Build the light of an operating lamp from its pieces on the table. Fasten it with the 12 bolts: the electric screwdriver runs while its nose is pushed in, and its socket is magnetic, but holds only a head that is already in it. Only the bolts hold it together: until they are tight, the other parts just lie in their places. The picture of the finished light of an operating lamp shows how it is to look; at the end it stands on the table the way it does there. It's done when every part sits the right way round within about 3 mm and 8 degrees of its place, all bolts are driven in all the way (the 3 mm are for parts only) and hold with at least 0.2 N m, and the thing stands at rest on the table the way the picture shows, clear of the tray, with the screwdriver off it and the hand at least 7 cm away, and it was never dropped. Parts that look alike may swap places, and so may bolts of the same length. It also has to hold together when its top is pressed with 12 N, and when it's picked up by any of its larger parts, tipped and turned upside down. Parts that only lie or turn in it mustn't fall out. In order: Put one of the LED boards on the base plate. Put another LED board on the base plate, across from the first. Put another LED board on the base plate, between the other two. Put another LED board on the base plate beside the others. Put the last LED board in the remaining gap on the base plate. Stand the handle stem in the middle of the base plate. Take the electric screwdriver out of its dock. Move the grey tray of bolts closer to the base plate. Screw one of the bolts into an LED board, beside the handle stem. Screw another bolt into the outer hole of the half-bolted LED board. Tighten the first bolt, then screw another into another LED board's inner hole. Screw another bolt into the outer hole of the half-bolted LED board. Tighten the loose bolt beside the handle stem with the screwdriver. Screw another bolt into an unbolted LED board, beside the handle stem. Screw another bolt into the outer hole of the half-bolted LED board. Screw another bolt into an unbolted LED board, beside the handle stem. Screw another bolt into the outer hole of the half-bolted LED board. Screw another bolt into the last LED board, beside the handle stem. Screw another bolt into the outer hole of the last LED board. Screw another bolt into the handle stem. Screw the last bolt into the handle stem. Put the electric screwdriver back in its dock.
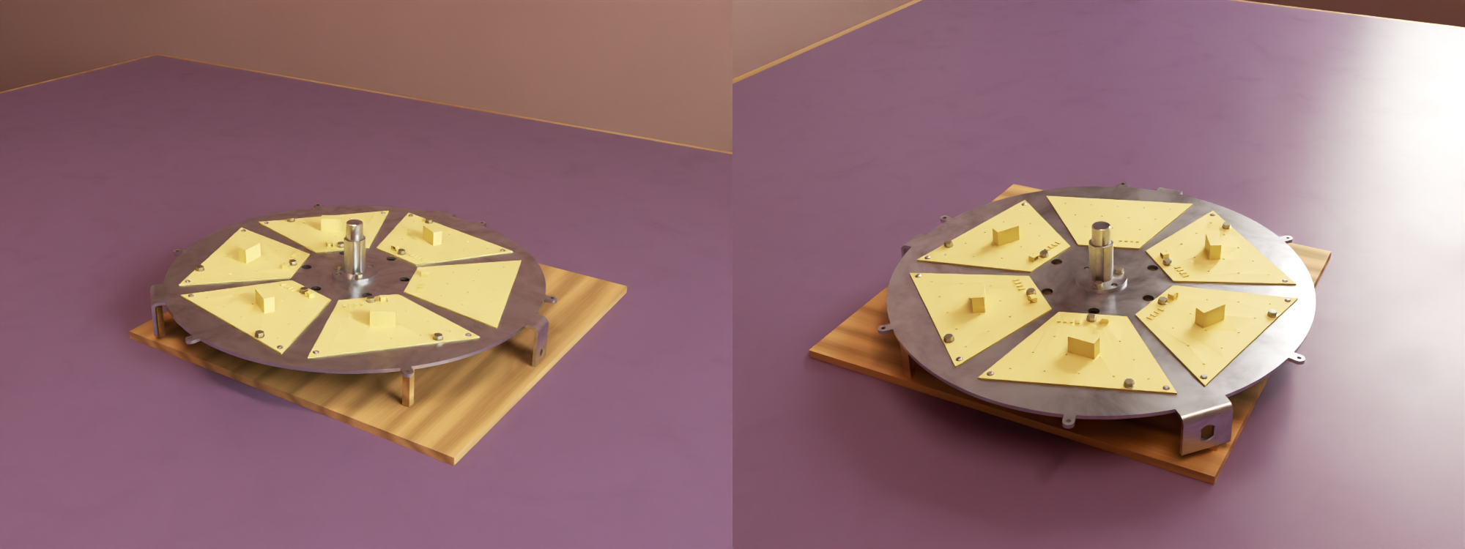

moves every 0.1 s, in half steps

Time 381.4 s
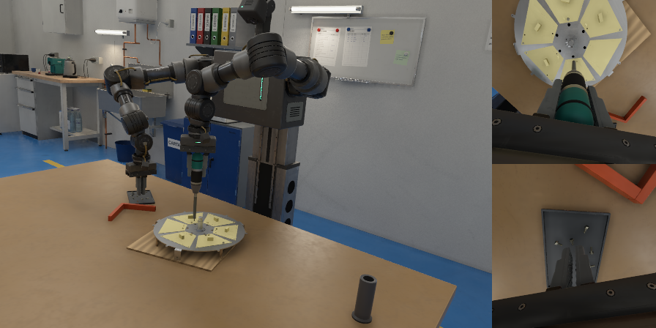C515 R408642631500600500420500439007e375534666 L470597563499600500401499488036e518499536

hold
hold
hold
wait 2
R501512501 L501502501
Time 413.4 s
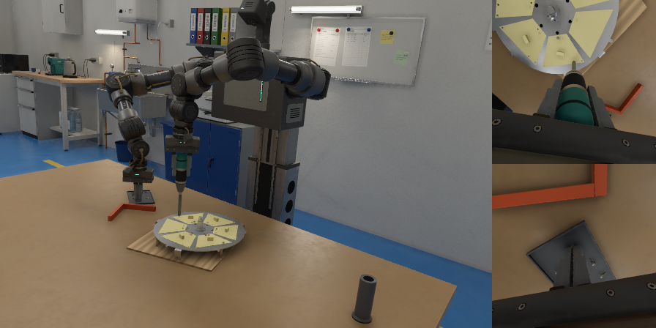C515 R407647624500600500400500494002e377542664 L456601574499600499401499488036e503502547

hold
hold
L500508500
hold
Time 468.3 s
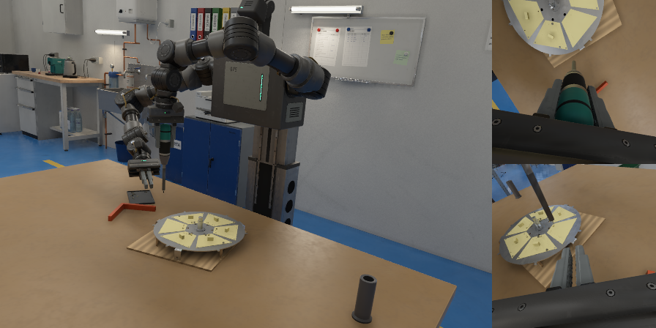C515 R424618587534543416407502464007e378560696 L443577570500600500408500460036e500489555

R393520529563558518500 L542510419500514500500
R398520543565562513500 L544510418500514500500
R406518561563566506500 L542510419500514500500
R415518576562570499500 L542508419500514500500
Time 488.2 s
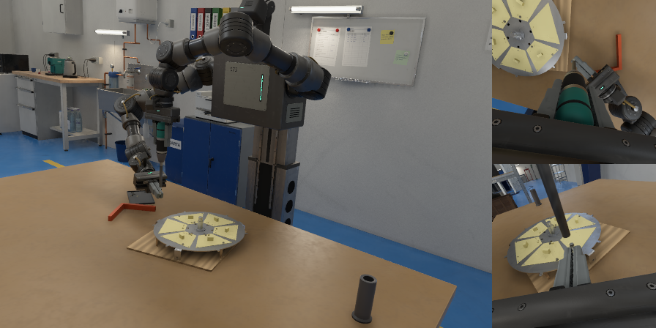C515 R438622579551524418415500447002e382565680 L439577579499600500411499546036e495485562

R501478504 L501498499500456500500
R501484501 L503498500500454500500
R501488499 L501498501500462500500
R500492500 L500498500500492500500
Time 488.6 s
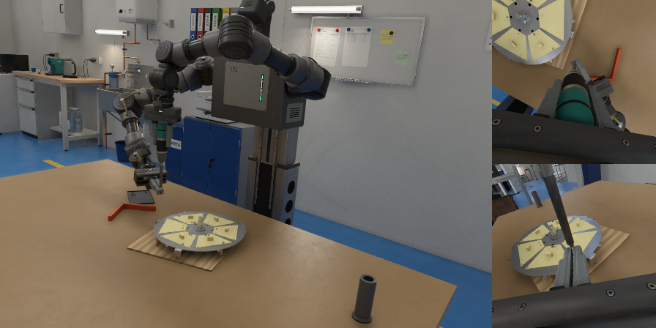C515 R438619579551524418415500447002e381563681 L439577579499600500402499520036e496488560

R500494500 L500498500500526500500
L500498500500552500500
L501498501500562500500
L500498500500566500500
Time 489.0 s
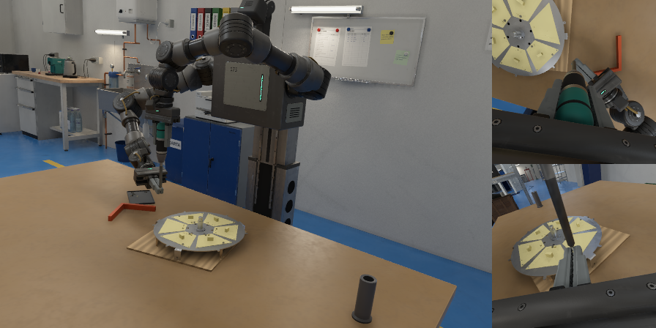C515 R438619579552524418415501447002e381562681 L439577579499600500415499552036e496486561

R503498500 L500498500500566500500e500480514
R501498501 L500498500500566500500
R500498503 L500498503500562500500
L500496503500560500500
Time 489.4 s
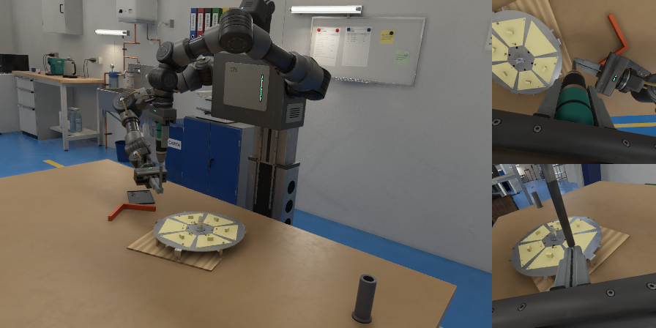C515 R438618579551524418415500447001e381562682 L438578579499600501441499580036e495483564

R500500500 L501496501500550500500
R500498500 L501496499500514500500
R501498499 L501496499500472500500
L501496499500444500500
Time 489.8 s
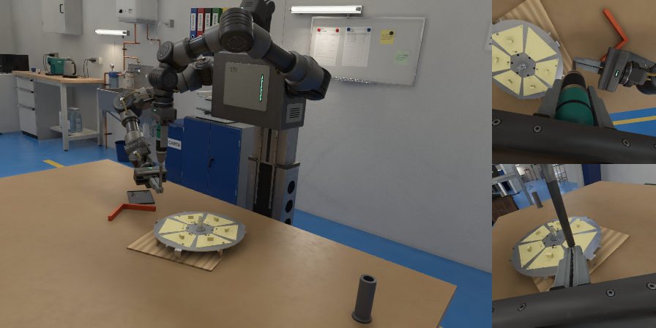C515 R438618579551524418415500447002e380562682 L438577579499600501451499587036e496482564

L503498500500432500500
R501498501 L501498501500428500500
L501498501500428500500
L501498501500428500500e499512493
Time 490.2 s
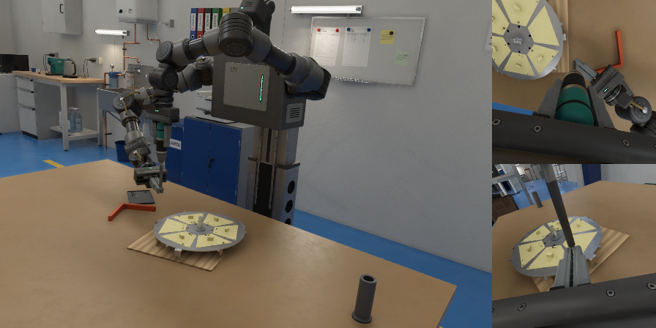C515 R438618579551524418415500447001e380562682 L439577579499600500414499550036e495486562

R500498500 L503498500500428500500
L503498500500428500500
L501498501500428500500
L501498501500428500500
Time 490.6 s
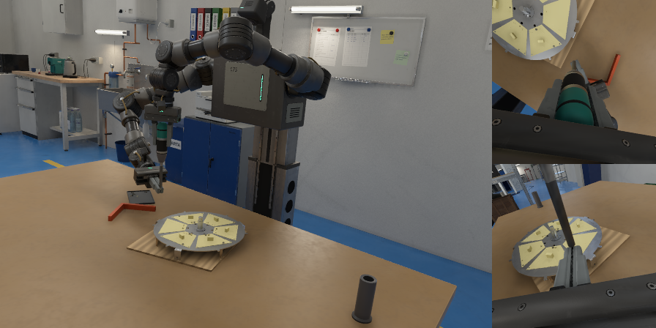C515 R438618579552524418415500447001e380562682 L439577579499600500400499504036e495488560

L500498500500430500500e499504501
L501498501500430500500e498496504
L501498501500432500500
L501498501500454500500
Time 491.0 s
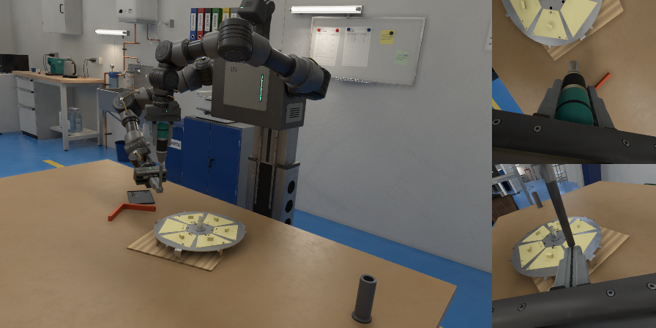C515 R438618579551524418415500447001e380562682 L439577579499600499409499459036e495489560

hold
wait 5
L501498501
hold
hold
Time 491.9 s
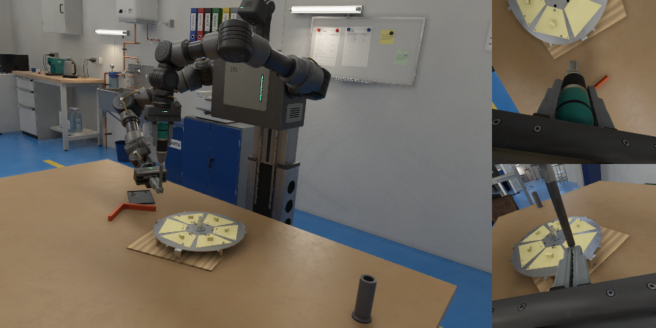C515 R438618579551524418415500447002e380562682 L439577579499600499411499455036e495490560

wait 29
R500500500500500500514
R500500500500500500507
hold
hold
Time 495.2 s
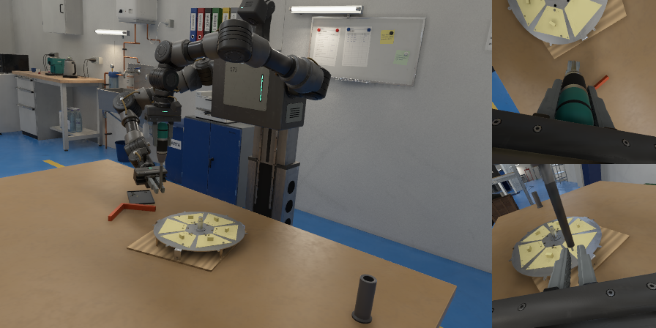C515 R438618579551524418415500447007e380562682 L439577579499600500411499455036e495490560

R497498508 L506494497
R486492526 L516490493
R467494544511504506500 L535492481500504500500
R444504558532512517500 L559498469500512500500e545486455
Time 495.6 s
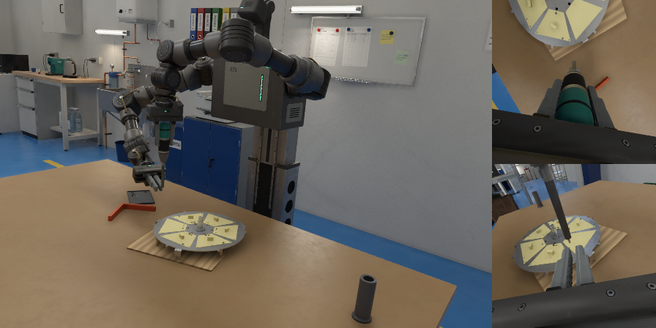C515 R435617583550526418415501448007e379560686 L441577578499600500410499456036e498489557

R429518561553520527500 L579506459500518500500
R423528564568526532500 L591512451500518500500
R424534574575530531500e472404491 L595516447501518499500
R423534591577532529500 L597516445500518497500
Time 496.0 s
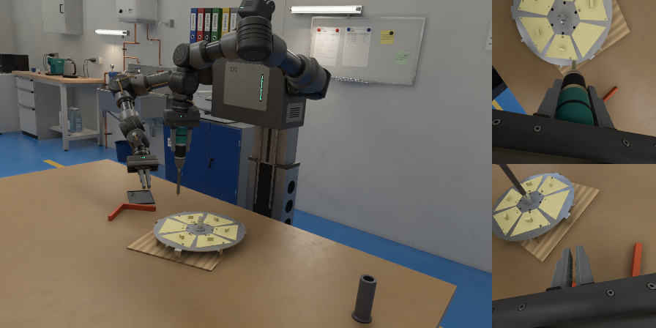C515 R421622596530565430407503463007e372543690 L458579569499600500406499467036e511488545

R427532607577534527500 L595514447500518497500e581498446
R437528614574534521500 L592514449499518499500
R445526620572536515500e499438438 L595514449500518500500
R458526622569538509500 L594514448500518500500
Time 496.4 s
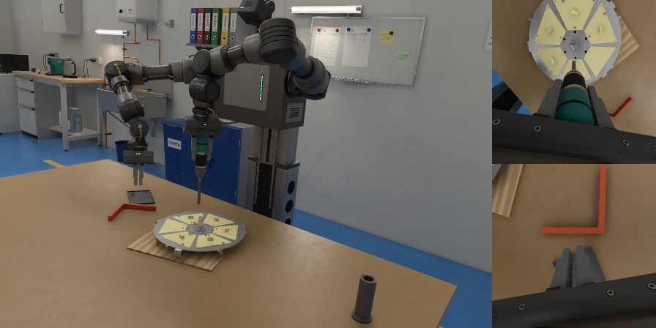C515 R410627615509591461401502483007e370529683 L474582560500600499403499477036e527489534

R471532615561538506500 L584524452501516499500
R483550598549536503500 L563548465500512497500e550530472
R492562573535528503500e509540472 L537564481499508499500
R496560539520514501500 L513558493
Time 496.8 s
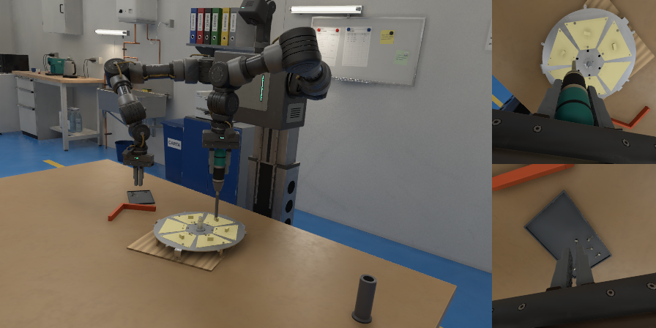C515 R405634635500600495400501508007e372530676 L489590551500600500401500487036e539495528

R497544514 L501538499
R500522500 L500518500
R503506500500500500500
hold
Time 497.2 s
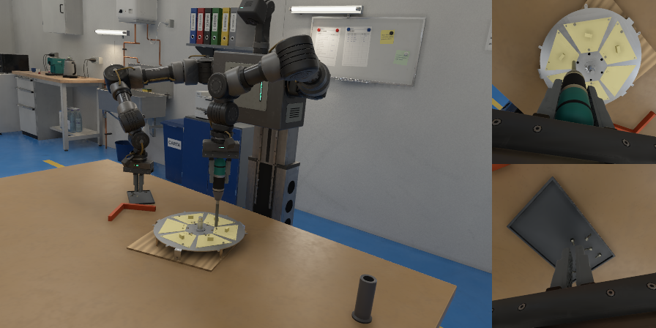C515 R404642638500600501401500511007e372534675 L490597551500600499401500488036e538499527

hold
L499496501
hold
R500500500
